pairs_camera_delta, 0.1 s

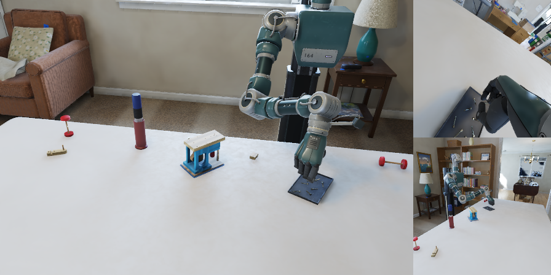R 320 124 990, 8 83 56, -51 52 -69, 0, tips 17 37 106, 19 57 108, 6 43 74, -10 40 64, -21 39 58. Base. Camera 662, 1 -86 -51

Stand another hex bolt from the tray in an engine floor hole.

position x=+3 y=-3 z=+1 rotation rx=+0.6 ry=-12.7 rz=-8.1 grip=+1 thumb thumb_x=+0 thumb_y=+0 thumb_z=+0 index index_x=-1 index_y=+0 index_z=+0 middle middle_x=+0 middle_y=+0 middle_z=+0 ring ring_x=+0 ring_y=+0 ring_z=+2 little little_x=+0 little_y=+0 little_z=+2 | base forward=+0 left=+0 turn_left=+0.0
